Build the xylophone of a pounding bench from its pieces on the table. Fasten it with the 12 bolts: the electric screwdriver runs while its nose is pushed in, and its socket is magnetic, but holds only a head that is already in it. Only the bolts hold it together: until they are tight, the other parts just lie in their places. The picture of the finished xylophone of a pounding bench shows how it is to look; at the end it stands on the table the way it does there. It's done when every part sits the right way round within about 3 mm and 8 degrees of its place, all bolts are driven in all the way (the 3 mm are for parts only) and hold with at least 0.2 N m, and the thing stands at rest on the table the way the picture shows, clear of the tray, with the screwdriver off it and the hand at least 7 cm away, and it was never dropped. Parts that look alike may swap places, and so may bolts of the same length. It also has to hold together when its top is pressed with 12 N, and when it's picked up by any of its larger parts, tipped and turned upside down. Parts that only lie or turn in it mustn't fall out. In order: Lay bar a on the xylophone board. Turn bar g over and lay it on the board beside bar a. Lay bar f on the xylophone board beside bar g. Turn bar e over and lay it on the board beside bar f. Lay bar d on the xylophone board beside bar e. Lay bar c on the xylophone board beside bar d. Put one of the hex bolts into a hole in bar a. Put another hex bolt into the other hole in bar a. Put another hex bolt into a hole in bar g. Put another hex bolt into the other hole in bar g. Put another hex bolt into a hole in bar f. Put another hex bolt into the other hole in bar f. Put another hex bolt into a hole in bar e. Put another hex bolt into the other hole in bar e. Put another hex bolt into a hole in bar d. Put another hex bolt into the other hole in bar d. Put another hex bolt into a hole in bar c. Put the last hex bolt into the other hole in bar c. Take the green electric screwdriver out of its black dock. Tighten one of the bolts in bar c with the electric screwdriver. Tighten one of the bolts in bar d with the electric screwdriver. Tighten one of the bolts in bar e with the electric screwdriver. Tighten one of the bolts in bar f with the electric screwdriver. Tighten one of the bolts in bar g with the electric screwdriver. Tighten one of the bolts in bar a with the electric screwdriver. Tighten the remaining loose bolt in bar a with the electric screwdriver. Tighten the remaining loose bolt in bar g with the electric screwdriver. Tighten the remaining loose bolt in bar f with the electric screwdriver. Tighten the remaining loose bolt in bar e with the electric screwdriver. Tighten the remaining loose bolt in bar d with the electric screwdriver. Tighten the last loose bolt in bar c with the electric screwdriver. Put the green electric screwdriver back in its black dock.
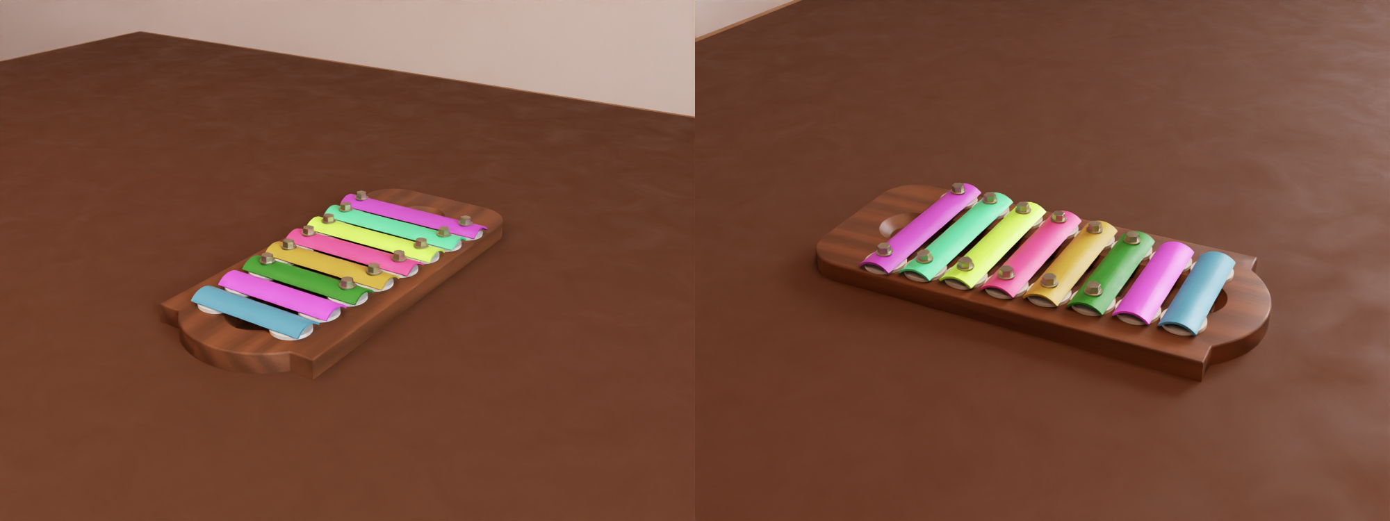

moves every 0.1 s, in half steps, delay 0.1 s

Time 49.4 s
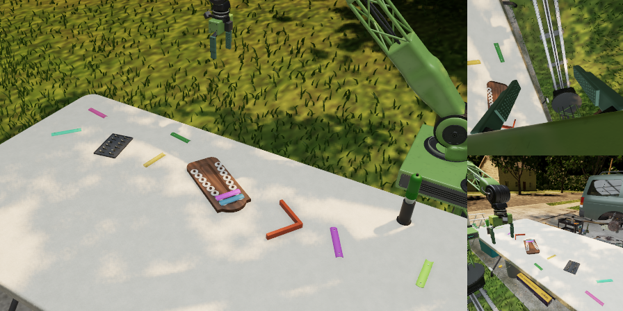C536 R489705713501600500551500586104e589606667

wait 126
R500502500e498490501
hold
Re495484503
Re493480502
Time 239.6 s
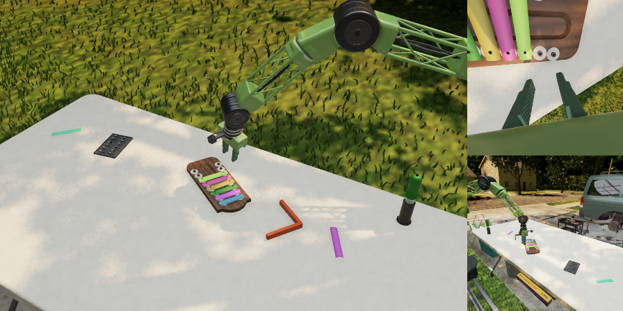C536 R497765617496597524439479576041e588628593

R510502509490534493500
R510502507488534492500
R510502509488532492500
R510500509490532493500
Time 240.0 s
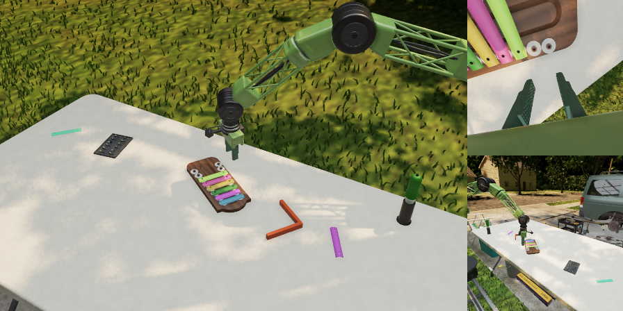C536 R500766619506599515461489591041e587632598

R507500506490528493500
R505500504489524495500
R507500504493518496500
R505500504495512496500
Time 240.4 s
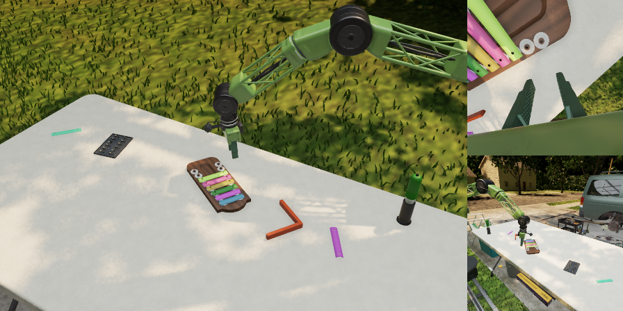C536 R502766620513599505480497598041e587635602

hold
hold
hold
hold
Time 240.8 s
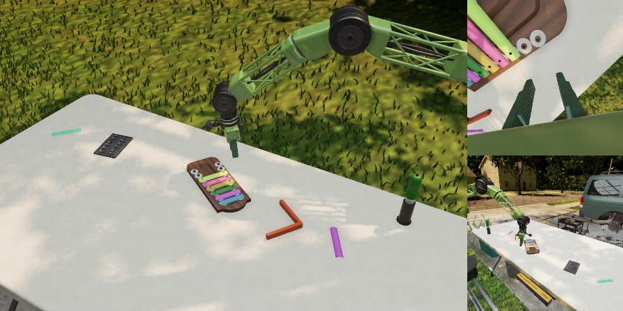C536 R502766620514599503483499599041e587636603

hold
B501499500
B505497501
B510494501
B515491502
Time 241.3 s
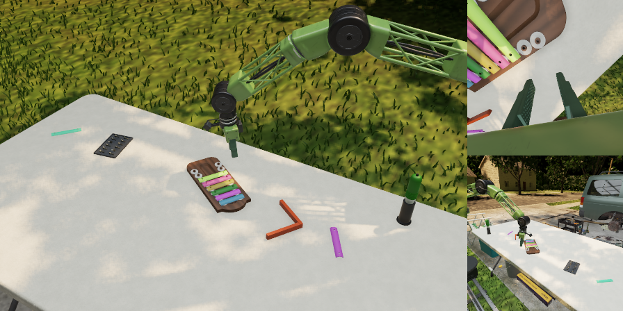C536 R500766621514599503483499599041e585635604

B520489503
B524485503
B528482504
B533481504
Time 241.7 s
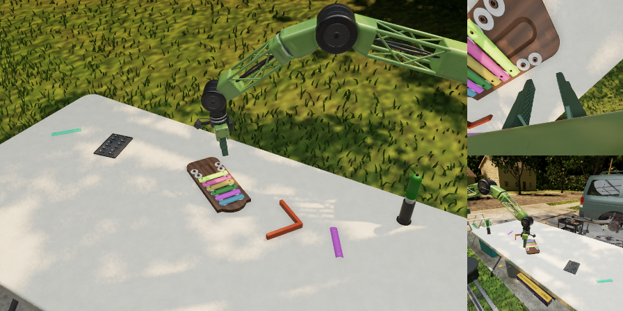C536 R489766625514599503482499598041e574635609

B537478505
B541475505
B544473505
B547470506
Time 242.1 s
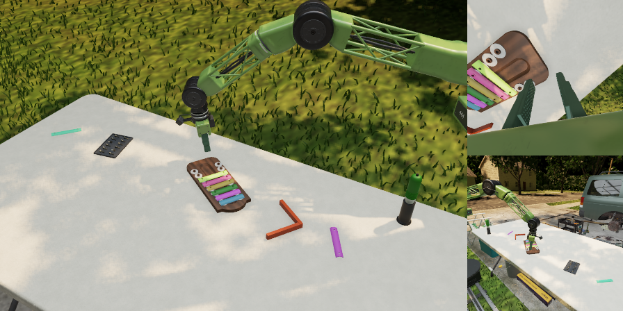C536 R473766630514599504481499598041e561635614

B550468507
B553467507
B555465508
B556463508
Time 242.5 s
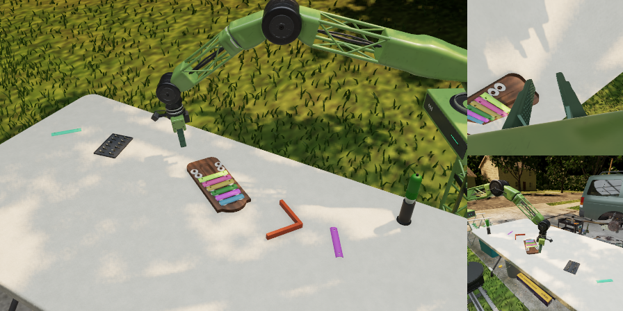C536 R446766639514599504478499598041e531636626

B557462508
B559461508
B560460508
B559459508
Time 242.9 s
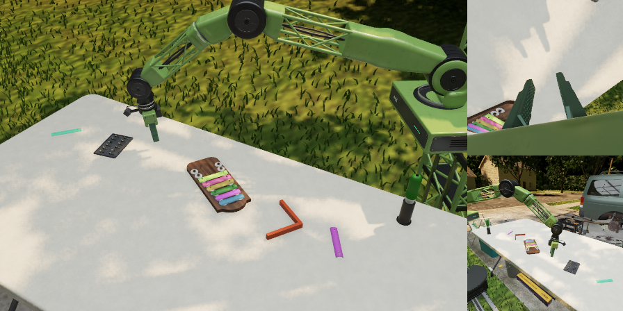C536 R418766648514599504476499597041e504635637

B559459508
B558459508
B557458508
B557459507
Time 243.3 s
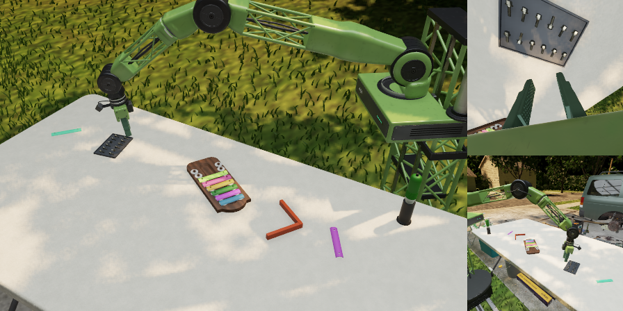C536 R390766658514599505473499596041e476636649

B555460507
B552461508
B550462508
B548463507
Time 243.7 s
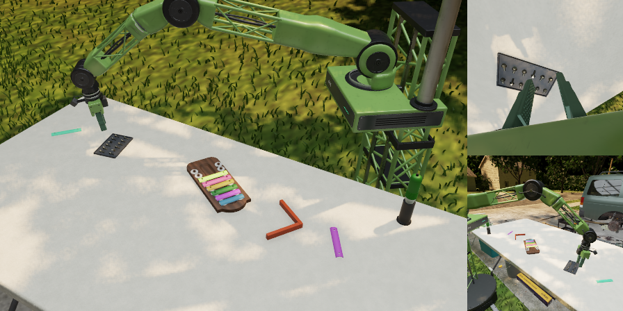C536 R364766666514599505471499596041e451635660

B546466506
B542468505
B538469506
B535472505
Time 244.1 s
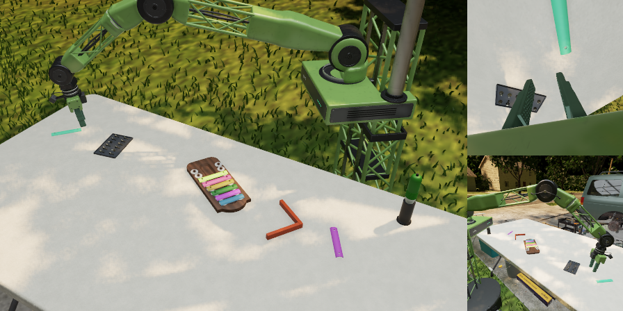C536 R344766674514599505469499595041e430636669

B531475504
B527478504
B523482504
B519485503
